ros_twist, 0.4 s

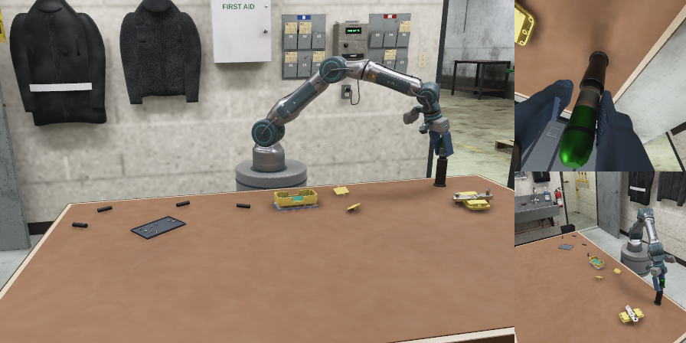R 25 731 139, -22 26 -94, -77 -63 0, 39. Base. Camera 1810 648 550, -89 -35 -28, -36 93 -2

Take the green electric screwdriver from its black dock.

twist: {linear: {x: 0.003, y: 0.000, z: -0.004}, angular: {x: 0.02, y: -0.01, z: 0.00}}
gripper: {position: 0.000}
cmd_vel: {linear: {x: 0.000, y: 0.000}, angular: {z: 0.000}}
